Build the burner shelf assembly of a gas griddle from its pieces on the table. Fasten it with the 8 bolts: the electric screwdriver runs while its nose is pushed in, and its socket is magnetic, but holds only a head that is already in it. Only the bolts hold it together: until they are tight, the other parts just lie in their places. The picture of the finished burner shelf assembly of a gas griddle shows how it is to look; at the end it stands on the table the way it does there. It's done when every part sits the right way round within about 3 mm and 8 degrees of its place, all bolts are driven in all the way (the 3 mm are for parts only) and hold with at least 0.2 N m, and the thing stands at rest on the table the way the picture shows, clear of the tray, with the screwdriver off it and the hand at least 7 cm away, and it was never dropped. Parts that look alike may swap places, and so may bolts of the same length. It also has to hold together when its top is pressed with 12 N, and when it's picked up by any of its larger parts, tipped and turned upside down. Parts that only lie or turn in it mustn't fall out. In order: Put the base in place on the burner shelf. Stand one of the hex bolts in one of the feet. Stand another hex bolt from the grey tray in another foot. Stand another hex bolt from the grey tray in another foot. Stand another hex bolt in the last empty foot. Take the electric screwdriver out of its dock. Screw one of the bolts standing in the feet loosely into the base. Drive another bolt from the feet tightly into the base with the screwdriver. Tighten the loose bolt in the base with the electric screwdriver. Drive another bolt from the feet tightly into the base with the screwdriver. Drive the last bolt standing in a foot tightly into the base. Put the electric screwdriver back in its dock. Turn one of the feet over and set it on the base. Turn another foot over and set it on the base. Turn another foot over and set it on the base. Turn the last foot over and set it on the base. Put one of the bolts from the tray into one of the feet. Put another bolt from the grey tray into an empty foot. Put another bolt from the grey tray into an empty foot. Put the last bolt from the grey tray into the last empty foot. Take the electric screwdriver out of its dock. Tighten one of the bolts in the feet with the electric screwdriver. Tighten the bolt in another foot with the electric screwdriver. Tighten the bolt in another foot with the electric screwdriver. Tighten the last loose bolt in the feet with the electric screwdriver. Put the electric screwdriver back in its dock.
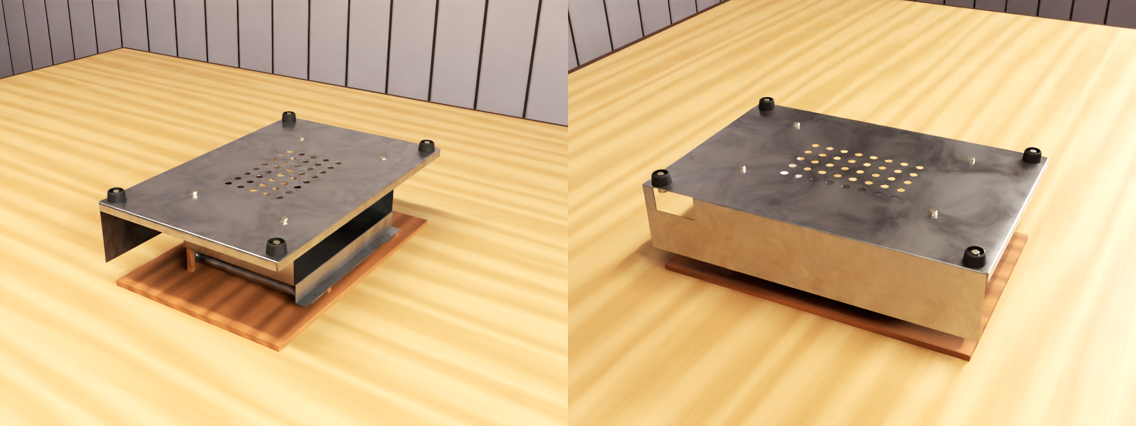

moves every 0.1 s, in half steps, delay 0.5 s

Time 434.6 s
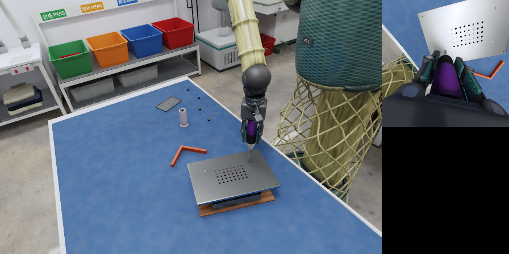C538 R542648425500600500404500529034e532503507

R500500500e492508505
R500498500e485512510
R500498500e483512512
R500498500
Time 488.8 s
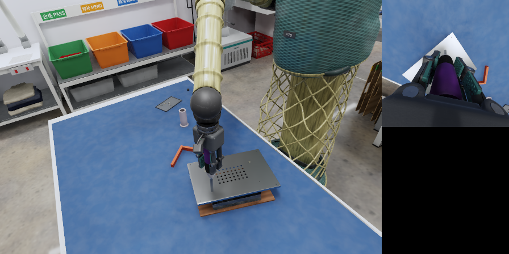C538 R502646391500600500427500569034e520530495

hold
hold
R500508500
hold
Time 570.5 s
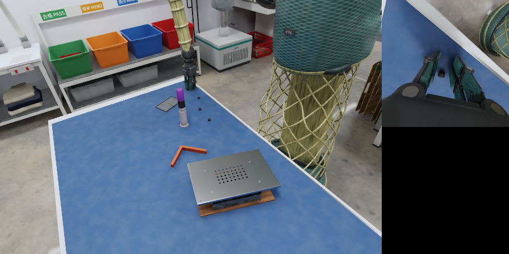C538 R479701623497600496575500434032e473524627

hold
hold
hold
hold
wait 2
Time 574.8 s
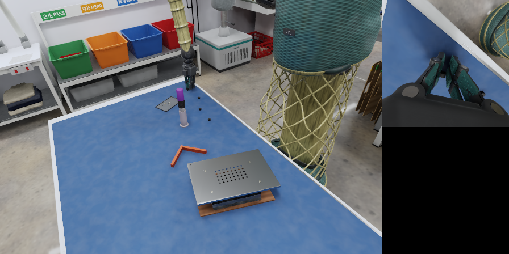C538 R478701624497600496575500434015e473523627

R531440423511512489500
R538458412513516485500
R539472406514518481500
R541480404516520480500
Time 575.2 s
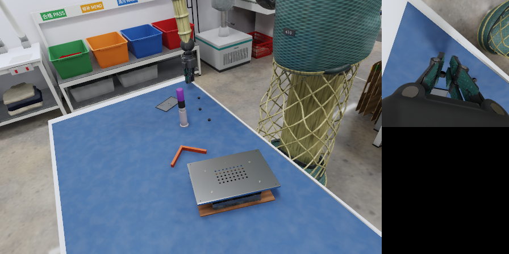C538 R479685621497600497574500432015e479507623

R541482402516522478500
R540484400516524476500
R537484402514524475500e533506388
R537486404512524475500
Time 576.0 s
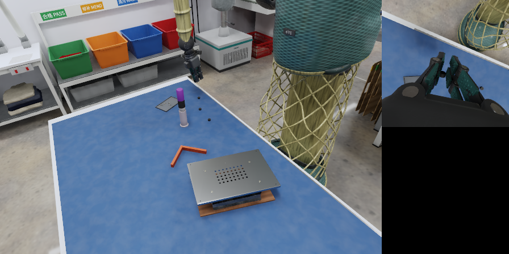C538 R495667583525595517552501415015e492493557

R534486400505526471500
R536490398505526471500
R536492396505526469500
R536494396503526470500
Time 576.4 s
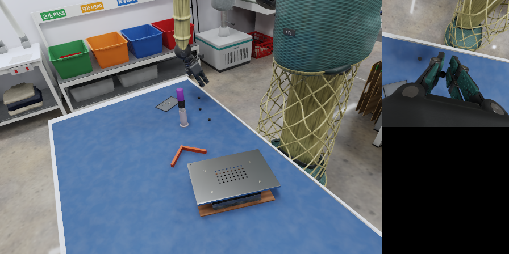C538 R503663561545587519537502407015e498495541

R534494398501526470500e477542494
R534496400499526470500
R536500398499528468500
R536502398499528468500
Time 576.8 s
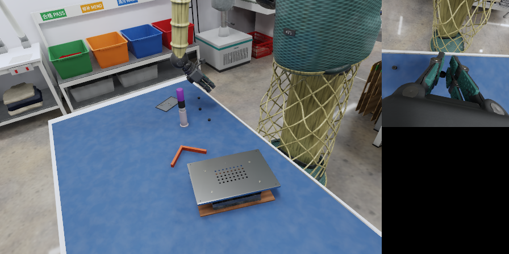C538 R510661542563576515521501402015e499499536

R534504398497528468500e464564506
R534506400493528469500
R536508398493528469500
R534508400491528471500
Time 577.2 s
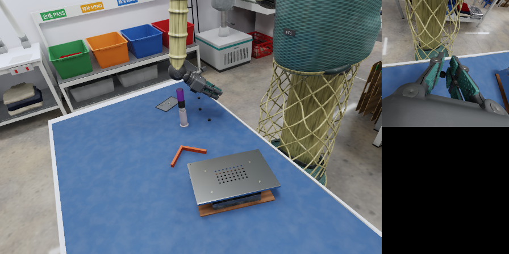C538 R517659520580560504504501400015e495507533

R534506400491530471500e469578509
R536504398489530471500
R538504398489526473500
R538506400490524477500e489576491
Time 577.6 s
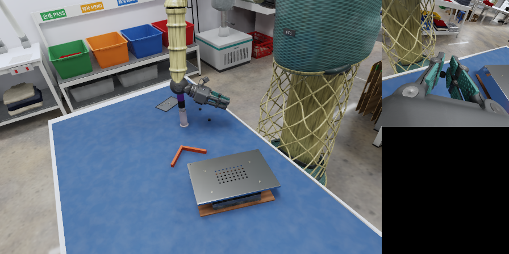C538 R525660497591540487485501401015e488521534

R537510402490520483500
R539514404493516487500
R538520412495512490500
R535528426
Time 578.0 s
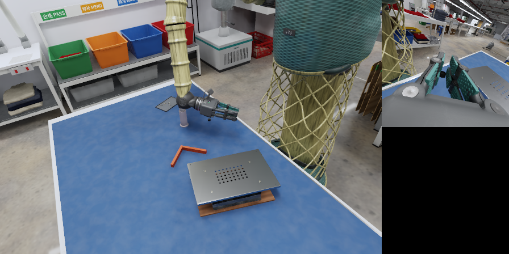C538 R535661473592516465464501407015e481542534

R527540449498506498500e519552468
R517546470
R509540485500502500500
R503526494
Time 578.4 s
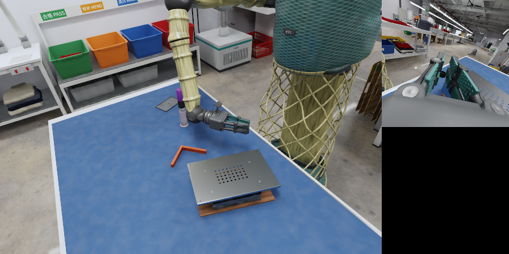C538 R542663454589503455454501411015e482552530

hold
hold
hold
hold
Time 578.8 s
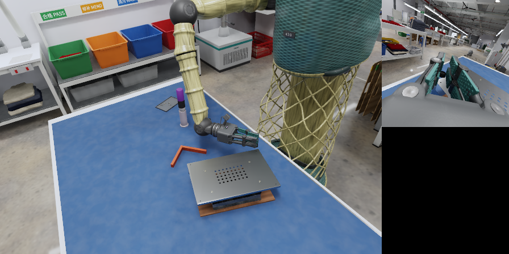C538 R548671442587499451451501413015e486564523

hold
hold
hold
hold
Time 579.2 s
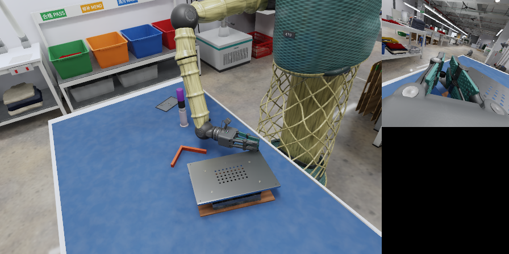C538 R549674441587500451451501413015e486567522

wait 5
R502502500
R502504500
R500506500
R500506500
R500504500
R500504500
hold
R502502500498500502517
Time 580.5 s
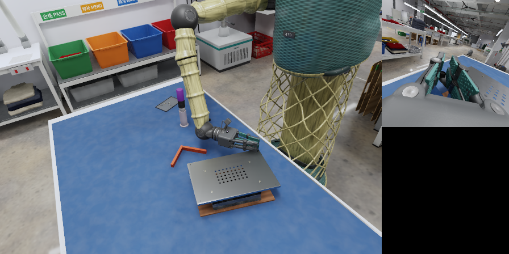C538 R549675441587500451451501413015e486568522

hold
R502500500500500500500
R500498500
hold
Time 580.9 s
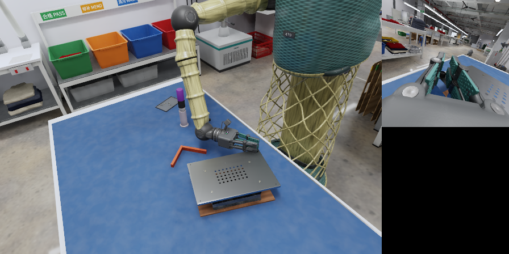C538 R549676441587500451451501413015e486569522

hold
hold
hold
hold
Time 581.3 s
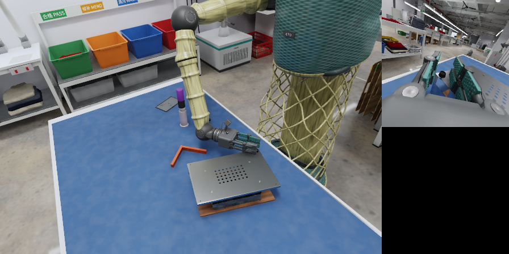C538 R549676441587500451451500413032e486569522

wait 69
R498496502
R492478505
R483458514502500500505
R471446535504502502500
R463442558508506503500e476420547
R461452576515510505500
R460466586521512506500
R461478592527518507500e482416564
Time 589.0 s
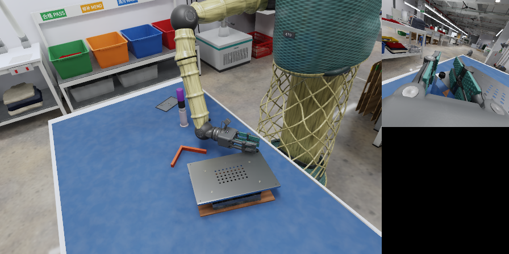C538 R548674442587500451451500413032e486567523

R463484596533522509500
R465486598535526509500
R465488598537528508500e500412564
R464488600539528508500
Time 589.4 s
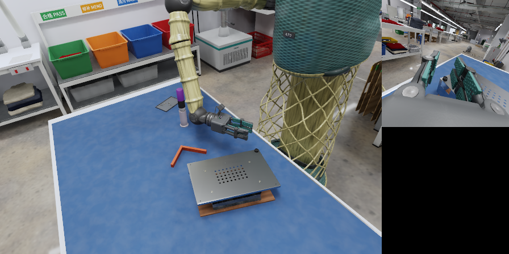C538 R541663454585506447447505415037e481551533

R464490600539528506500e514414557
R465490598537528506500
R463492596535528507500e523424546
R463496598535528507500
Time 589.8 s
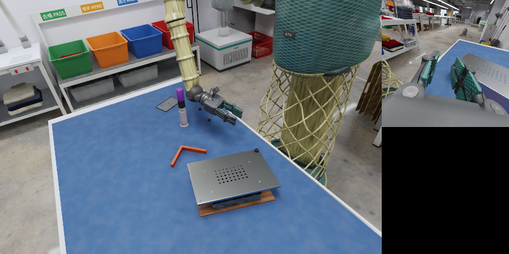C538 R533659474574524437433519429037e477532549

R461502598535528507500e525436532
R463508598535528507500
R463516598537526506500
R461524598537524506500e522466500
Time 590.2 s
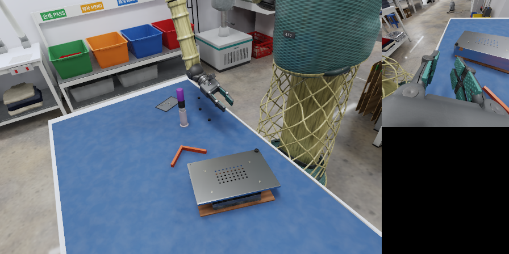C538 R524656499555548432417533456037e481510565

R461530596537524508500
R463536594537524510500e514486481
R463540594539522512500
R461540594542518514500
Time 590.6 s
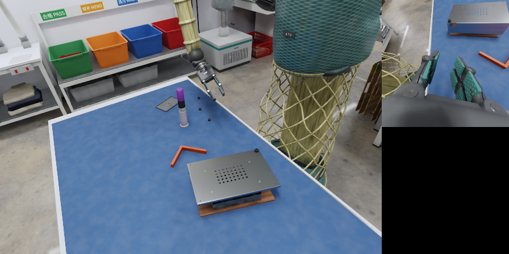C538 R517657518540565435409537481037e484501571

R461540594542516514500e513508432
R463542592542516516500
R463544592540514518500
R465546590536508517500
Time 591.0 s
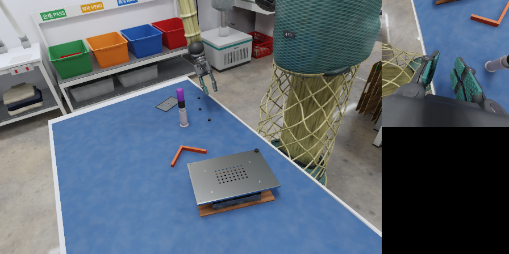C538 R509663540525582449406534508037e487496572

R464548588529506513500
R466556580521504510500
R470562565515502507500
R480566540509500505500
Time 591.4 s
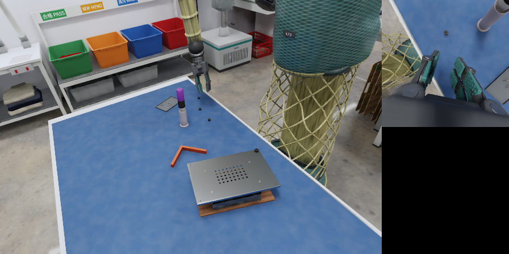C538 R501672560511596473406519529037e490498559

R490562519504500504500
R496550504
R498534500
R500518500
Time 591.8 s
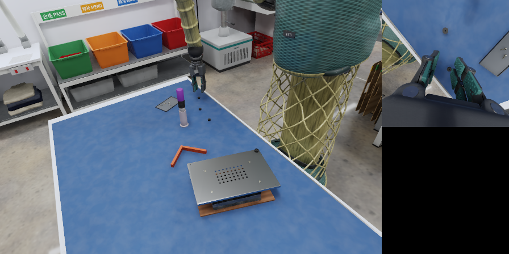C538 R493684581501600494407503537037e487517540

hold
hold
hold
hold
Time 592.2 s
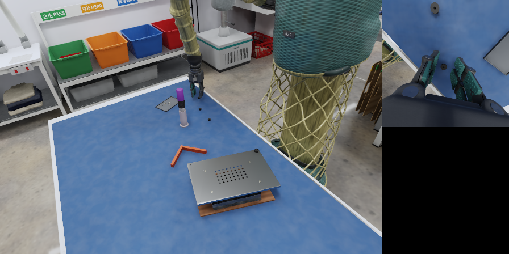C538 R491695585499600497407500537037e484529537

hold
hold
hold
hold
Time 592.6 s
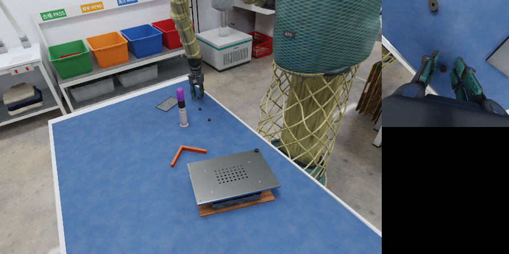C538 R491697585499600497407500537037e484532535

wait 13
R500502500500500500493
R500506500
R500510500
R500510500
R500510500
R500510500
R500508500
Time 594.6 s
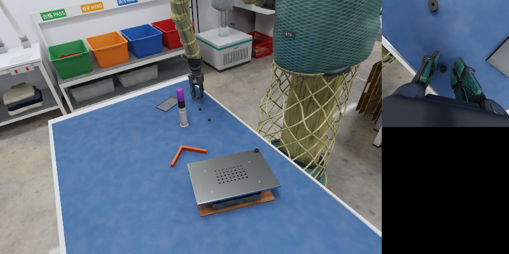C538 R490698585499600497407500537031e484532535

hold
hold
R502500500500500500470
hold
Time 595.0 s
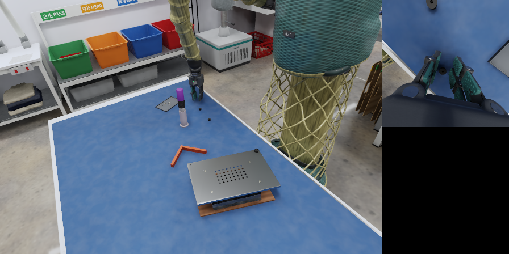C538 R490700585499600497407500537030e483534535

hold
R500500498
hold
hold
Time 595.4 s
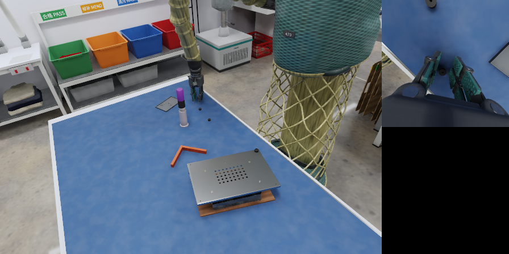C538 R490701585499600497407500537030e483536535

hold
hold
hold
hold
hold
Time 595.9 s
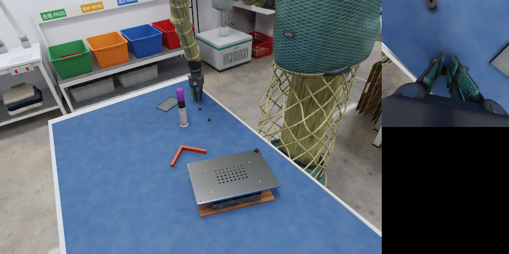C538 R490701585499600497407500537016e483536535

R500498500
R500494502492500503500
R502492504484500506500
R502490504477500510500
R502490504473500511500
R503490506469500513500
R503490508465500513500
R505492508463500514500
R505494506463500514500
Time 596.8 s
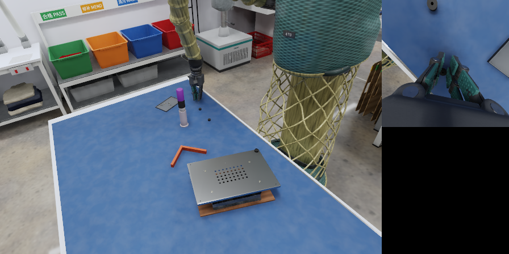C538 R490700586496599489407500537016e482536537

R503496506465500513500e463536598
R503498508465500513500
R505498508465500513500
R505498510463500514500
